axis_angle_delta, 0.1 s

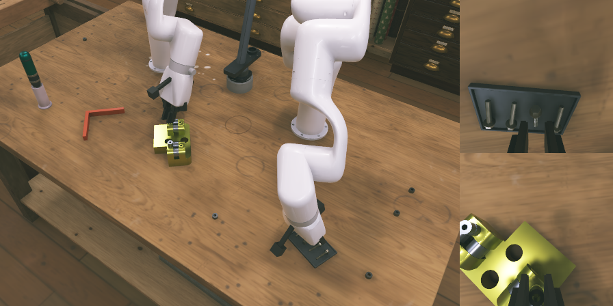R 365 -25 100, 42 -6 -91, -12 -99 1, 15. L 474 532 51, -33 8 -94, -25 -97 0, 17. Camera 1063 694 947, -57 -39 -72, -57 82 1

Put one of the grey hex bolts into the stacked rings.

right position: 0.1 -0.1 -0.6; rotation: 0.94 0.34 -0.02 0.1; gripper: 0.8
left position: 0.1 0.0 -0.9; rotation: 0.11 -0.36 0.93 0.5
